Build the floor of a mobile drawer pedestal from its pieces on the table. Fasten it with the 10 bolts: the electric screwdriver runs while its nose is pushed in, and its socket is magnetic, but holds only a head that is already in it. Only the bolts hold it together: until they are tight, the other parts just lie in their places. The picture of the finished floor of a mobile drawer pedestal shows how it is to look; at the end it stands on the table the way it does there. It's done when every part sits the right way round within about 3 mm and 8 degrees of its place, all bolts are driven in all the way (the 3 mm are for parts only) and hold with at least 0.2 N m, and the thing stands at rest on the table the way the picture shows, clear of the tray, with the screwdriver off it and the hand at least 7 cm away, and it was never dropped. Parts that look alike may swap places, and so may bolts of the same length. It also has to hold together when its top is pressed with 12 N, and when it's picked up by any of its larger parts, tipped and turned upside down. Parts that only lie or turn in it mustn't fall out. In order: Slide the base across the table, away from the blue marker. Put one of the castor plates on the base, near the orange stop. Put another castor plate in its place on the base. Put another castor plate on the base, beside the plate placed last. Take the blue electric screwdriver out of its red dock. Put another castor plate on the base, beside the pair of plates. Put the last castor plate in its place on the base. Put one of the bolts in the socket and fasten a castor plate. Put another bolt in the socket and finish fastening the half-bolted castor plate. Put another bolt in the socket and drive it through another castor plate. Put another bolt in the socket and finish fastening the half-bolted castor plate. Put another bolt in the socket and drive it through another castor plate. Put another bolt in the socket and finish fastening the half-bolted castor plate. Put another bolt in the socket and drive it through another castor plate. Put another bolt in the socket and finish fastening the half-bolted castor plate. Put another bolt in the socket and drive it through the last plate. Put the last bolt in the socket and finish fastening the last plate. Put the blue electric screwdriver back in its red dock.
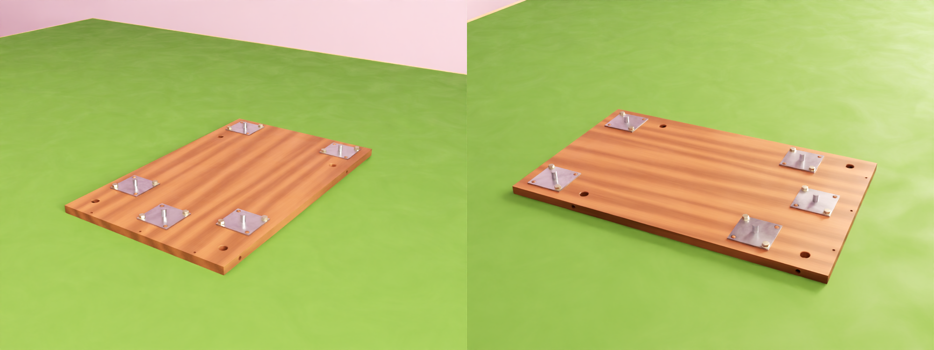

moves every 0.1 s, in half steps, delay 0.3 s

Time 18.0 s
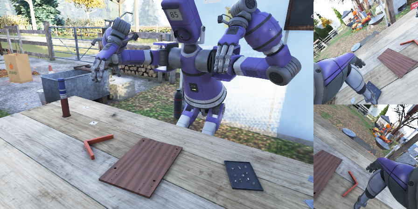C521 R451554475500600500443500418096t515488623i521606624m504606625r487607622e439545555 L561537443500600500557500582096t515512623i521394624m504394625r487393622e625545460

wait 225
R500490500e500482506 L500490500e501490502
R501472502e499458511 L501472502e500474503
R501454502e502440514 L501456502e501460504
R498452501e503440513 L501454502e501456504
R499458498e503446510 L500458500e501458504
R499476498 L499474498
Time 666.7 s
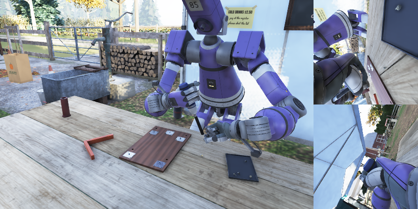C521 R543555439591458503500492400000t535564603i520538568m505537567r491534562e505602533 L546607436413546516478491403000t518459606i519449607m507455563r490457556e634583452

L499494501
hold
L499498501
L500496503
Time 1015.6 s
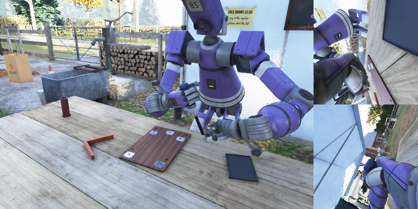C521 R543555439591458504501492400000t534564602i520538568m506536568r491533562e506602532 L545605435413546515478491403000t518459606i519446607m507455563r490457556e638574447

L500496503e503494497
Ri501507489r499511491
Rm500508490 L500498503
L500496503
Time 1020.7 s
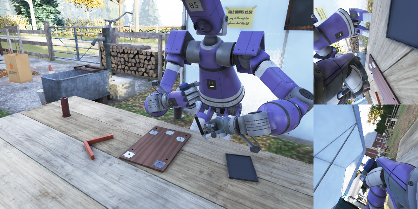C521 R543555439591459504501492400000t535564603i520537568m505536568r491533562e507602532 L545603435412546515478491403000t518459606i519447607m507455565r490458557e638573447

L513506499t500499500
L520504497
Ri501507489 L520500497
Rm500507490 Li500501500
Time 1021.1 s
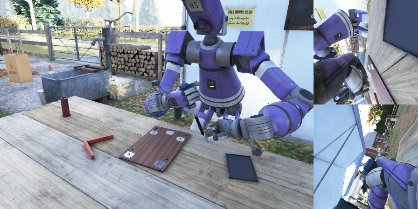C521 R543555439591458504501492400000t535564603i520537568m506536568r491533562e507602532 L547606435413546515478491403000t518458605i519447607m507456567r490458560e639574447

Rt500503498 Lm500500501r500501500
hold
Rt500502499 Li500501500
Rt499502499
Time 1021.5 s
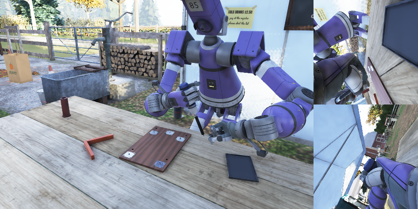C521 R543555439591458504501492400000t535564603i520538568m506536568r491533562e506602532 L550606434413546515478491403000t518458606i519447607m507456567r490458560e641573448

hold
Rt499503498m499507490r499511491
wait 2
Rt499503498
hold
Rt498504497
hold
Rm500507490
Rt500502499
Rt500501500
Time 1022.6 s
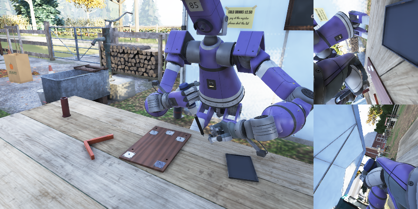C521 R543555439591458504501492400000t534565602i520538568m505536568r491533562e506602532 L550606434413546515478491403000t518458606i519447607m507456568r490459560e641573448

Ri502507489m501508490
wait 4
Ri501507489
hold
hold
hold
Rm500507490
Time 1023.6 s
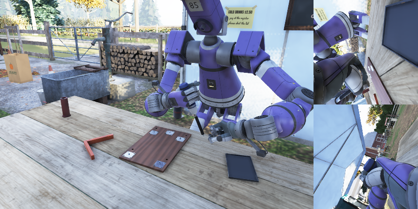C521 R543555439591458504501492400000t535564603i520537568m506536568r491533562e506602532 L550606434413546515478491403000t518458606i519447607m507456568r490459560e641573448

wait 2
R499500499500502503500 L501500501t500501500i500499500m500500502r500500502
R494504492501504507500 L503500500t500503500i500497500m500501503r500501504
R486512480504508513500m499507490 L507500499t500509502i499492501m500501504r500501505
R476520468506514520500 L511500497501500499500t500508501m500501503
R465530456509520528500i500507489 L516500496501500493500m500500502r500500502
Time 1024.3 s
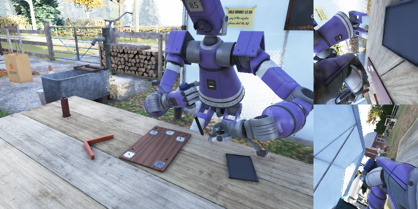C521 R543555439591459503500492400000t535564603i520537568m506536568r491533562e506602532 L550606435413546515478491403000t518458606i519447607m507456569r490459561e641573448

R456536445511524534500 L520498494500498486500m499499502
R453540442511524534500 L524494490500496472500
R455540444510524533500 L528494486503496458500
R456538456507518524500 L530494484503494446500e483466477
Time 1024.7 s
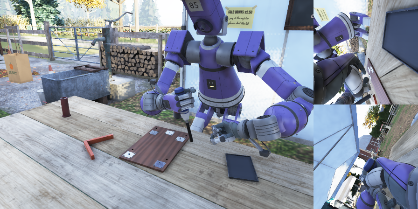C521 R537560431596474491490497401000t535564603i520537568m505536568r491533562e501599530 L553606434414549515478492403003t518466607i518440608m507457573r490460566e642572448

R460536469504512516500m500507490 L531492480504490439500
R472532480503506508500t499503498i501507489 L534490477507484436500
R480528489 L538488476510478439500
R489520494m501507490 L542484474513472442500
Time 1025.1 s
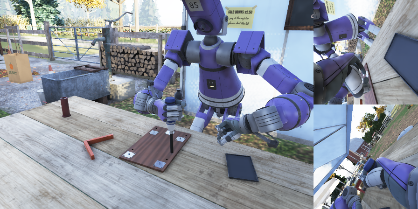C521 R528570420597493476476499403000t535564603i520538568m505536568r491533562e496593527 L559606431433573513481500402004t518467607i518439608m506457574r490460566e641567445

R496516499t499503498 L548476472514464446500
R500508500 L554466469510456453500
R500504500 L561456467507452459500
Rt499502499i502507489 L562448469501450467500
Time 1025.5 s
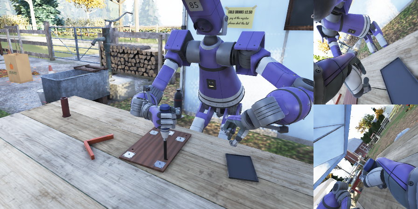C521 R524575417597495475475500403000t535564602i520538568m505536568r491533562e496592525 L569604425468594511501512401004t518467607i518439608m506457574r490460566e636562441

Rt500501499 L559446469496448473500e551456511
L548456474491458480500
L535466482491468486500
L520480489493482493500
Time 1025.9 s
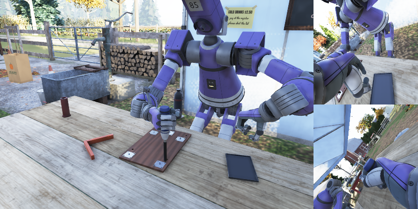C521 R524576417597495475474500403000t535564602i520538568m506536568r491533562e497593525 L582594418491599508538510408004t518467607i518439608m506457574r490460566e641556441

L511490494496490496500
Rr500511492 L504496499
hold
Ri501507489
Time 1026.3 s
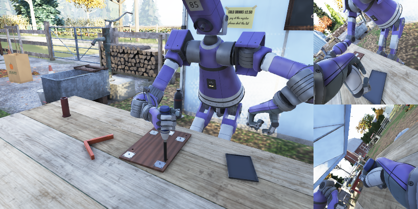C521 R524576417597495474474500403000t535564602i520537568m506536568r491533562e497592525 L589588415499600501557501418004t518467607i518439608m506457574r490460566e649550444

Rm500507490
hold
Ri500507488r499511492
Rm499507490
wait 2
L500500500
Rt499502499r499511491
hold
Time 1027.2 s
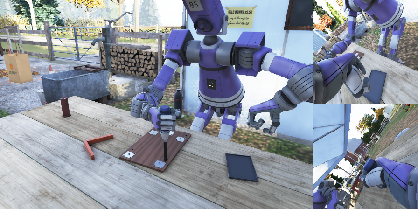C521 R524576417597495474474500403000t535564602i520537568m505536568r491533562e497592525 L589588414500600501558501418004t518467607i518439608m506457574r490460566e649549444

Rt498503499 L500500500
hold
Ri501507489m500507490
Rt499502499
Rt500502499
Rt500501499m501507490
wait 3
R499500501
R497500503i502507489r498511491
R497502503
R499502501
R499504501
R500502500
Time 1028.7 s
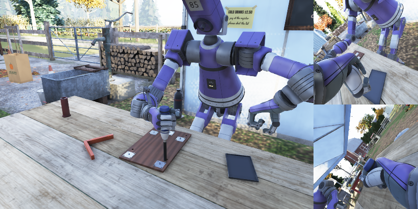C521 R524576417597495474474500403000t535564603i520537568m506536568r491533562e497592526 L589588414500600501558501418004t518467607i518439608m506457574r490460566e649549444

R500504500i501507489r499511492
Rm500508490
R500504500
R500498500
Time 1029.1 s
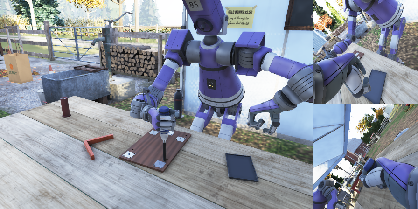C521 R523577418597495474474500403000t535564603i520537568m506536568r490533562e497593526 L589588414500600501558501418004t518467607i518439608m506457574r490460566e649549444

hold
hold
Rr500511491
hold
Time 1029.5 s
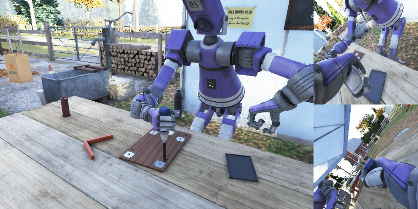C521 R523577418597496474474500403000t535564603i520537568m506536568r490533562e497593526 L589588415500600501558501418004t518467607i518439608m506457574r490460566e649549444

Rm499507490
Ri500507489
hold
hold
Rt499502499
hold
Rt499503499i501507489
Rm500507490r499511491
Rt499503498
Rt499502498
Rt500502499m501507490
R500500500
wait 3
Rt499502498
Rt499503498
Ri502507489
Rt498503498
Rt499502499r498511492
R501498499i501507489
Rm500507490
R503500500t499501499
R503500500
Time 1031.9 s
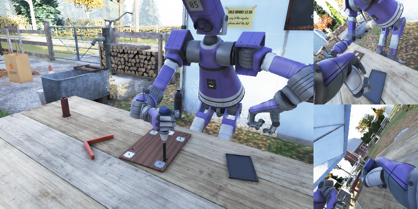C521 R523577418597496474474500403000t535564602i520537568m506536568r491533562e497593526 L589588414500600501558501418004t518467607i518439608m506457574r490460566e649549444

Rr499511491
hold
R499500499
Rm499508490
Rr500511492
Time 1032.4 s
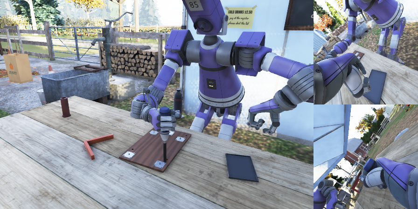C521 R524577417597496474474500403000t535564602i520537568m506536568r490533562e497593526 L589588414500600501558501418004t518467607i518439608m506457574r490460566e649549444

hold
R501500501
hold
Rm500507490
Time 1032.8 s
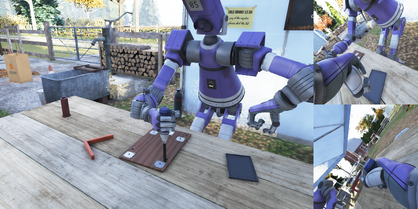C521 R523578417597496474474500403000t535564602i520537568m505536568r491533562e497593525 L589588414500600501558501418004t518467607i518439608m506457574r490460566e649549444

R500498500
hold
Re531512491
hold
R500502500r499511491
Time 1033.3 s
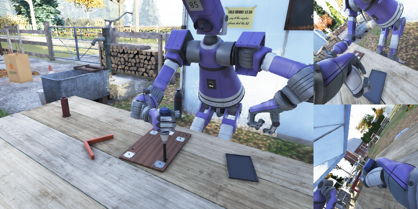C521 R524578417597496474474500403000t535564602i520537568m505536568r491533562e497593526 L589588414500600501558501418004t518467607i518439608m506457574r490460566e649549444

R500510500m501507490
R500516500i500507489
R500522500
R500524500501500501500
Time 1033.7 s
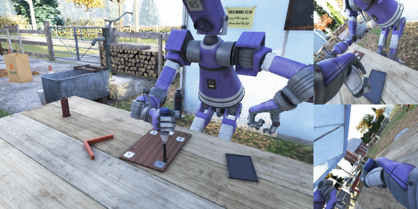C521 R523578417597496474474500403000t535564602i520537568m505536568r491533562e501594524 L589588414500600501558501418004t518467607i518439608m506457574r490460566e649549444

Ri501507489
hold
R497514500
Rm499507490
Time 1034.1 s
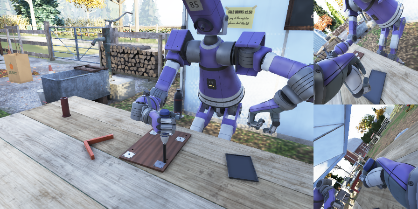C521 R524580417597497475475499403000t535564602i520537568m506536568r491533562e502595524 L589588415500600501558501418004t518467607i518439608m506457574r490460566e649549444

hold
hold
hold
hold
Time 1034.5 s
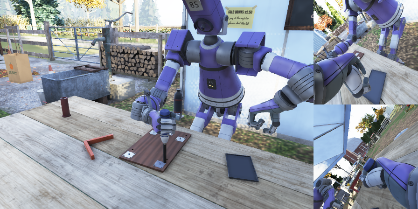C521 R524580417597497474474499403000t535564602i520537568m506536568r491533562e502595524 L589588415500600501558501418004t518467607i518439608m506457574r490460566e649549444

Rr498511492
R497514500
hold
hold
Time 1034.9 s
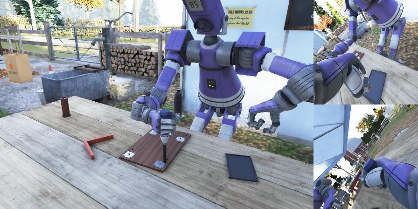C521 R524580417597497474474499403000t535564602i520537568m505536568r491533562e502595524 L589588415500600501558501418004t518467607i518439608m506457574r490460566e649549444

Rr499511491
hold
hold
hold
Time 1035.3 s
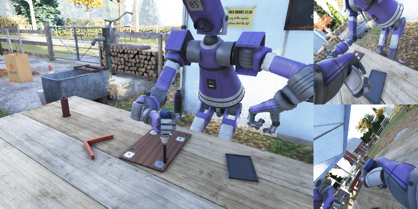C521 R524580417597497474474500403000t535564602i520537568m505536568r490533562e502595524 L589588415500600501558501418004t518467607i518439608m506457574r490460566e649549444

R497514500
hold
hold
hold
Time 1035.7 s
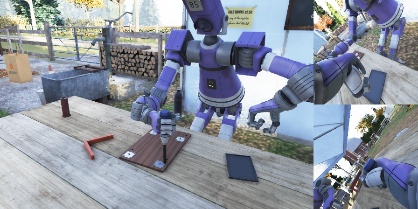C521 R524580417597497474474500403000t535564602i520537568m505536568r490533562e502595524 L589588415500600501558501418004t518467607i518439608m506457574r490460566e649549444

hold
R497514500
hold
Rm500508490
